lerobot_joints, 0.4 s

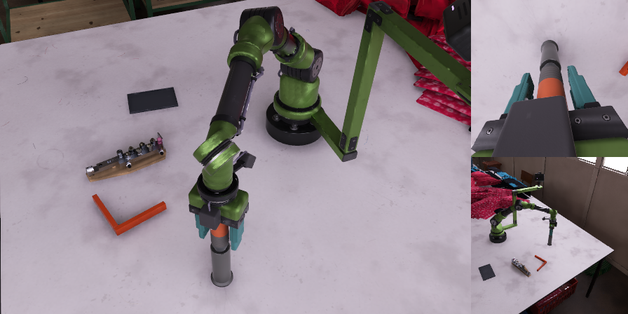R joints -36 43 20 64 -41 90 -17, 363 391 154, 1 0 -100, 71 -70 0, 56. Camera 510 875 858, -25 -67 -70, -93 35 -1
{"j1.pos": -36.2, "j2.pos": 43.2, "j3.pos": 20.3, "j4.pos": 63.6, "j5.pos": -41.2, "j6.pos": 89.8, "j7.pos": -16.5, "grip.pos": 59}

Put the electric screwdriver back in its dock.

{"j1.pos": -36.3, "j2.pos": 42.9, "j3.pos": 20.3, "j4.pos": 63.1, "j5.pos": -41.3, "j6.pos": 90.8, "j7.pos": -17.1, "grip.pos": 59}
